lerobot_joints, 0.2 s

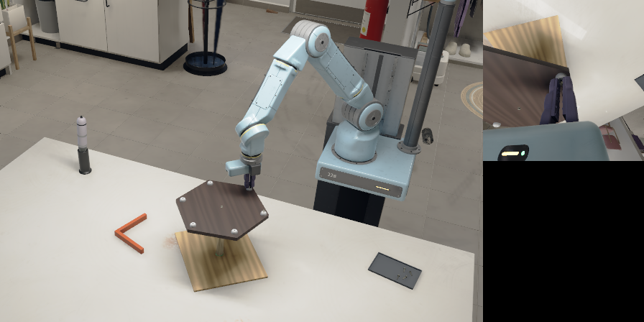R joints 41 37 12 107 -22 46 -76, 477 -257 220, -2 3 -100, -65 76 4, 6. Torso joints 589. Base. Camera 1855 178 1266, -79 -27 -56, -36 93 6
{"j1.pos": 41.0, "j2.pos": 36.6, "j3.pos": 12.4, "j4.pos": 106.7, "j5.pos": -21.7, "j6.pos": 45.9, "j7.pos": -76.3, "grip.pos": 8, "t1.pos": 589.1, "forward.pos": 0.0, "left.pos": 0.0, "turn_left.pos": 0.0}

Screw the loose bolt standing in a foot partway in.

{"j1.pos": 35.8, "j2.pos": 36.4, "j3.pos": 5.3, "j4.pos": 106.8, "j5.pos": -14.5, "j6.pos": 44.3, "j7.pos": -54.7, "grip.pos": 0, "t1.pos": 588.9, "forward.pos": 0.0, "left.pos": 0.0, "turn_left.pos": 0.0}
